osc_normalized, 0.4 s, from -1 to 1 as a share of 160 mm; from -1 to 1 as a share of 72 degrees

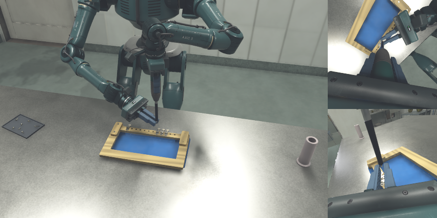R 484 149 80, 33 90 -27, 94 -34 1, 9. L 489 159 246, -1 0 -100, -92 -40 1, 36. Base. Camera 1361 393 832, -77 -18 -61, -23 97 0

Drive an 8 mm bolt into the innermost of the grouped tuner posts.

[-0.041, -0.112, 0.001, 0.000, 0.000, 0.000, 0.19, -0.006, -0.001, 0.005, 0.000, 0.000, 0.000, 0.99, 0.000, 0.000, 0.000]
